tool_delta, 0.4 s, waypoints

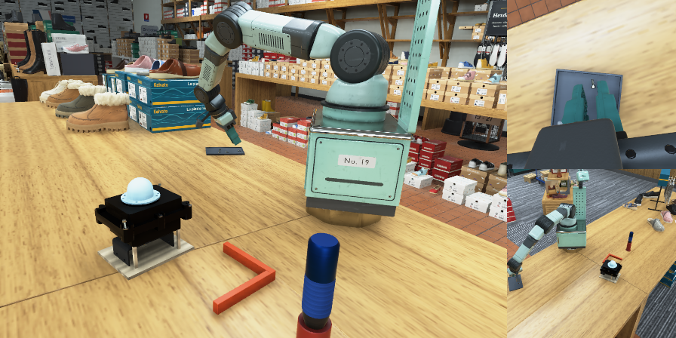R -57 339 1339, 47 86 21, 41 0 -91, 15. Camera 389, 1 32 95, 100 -4 0

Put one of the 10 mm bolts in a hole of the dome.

R496500526501538499500
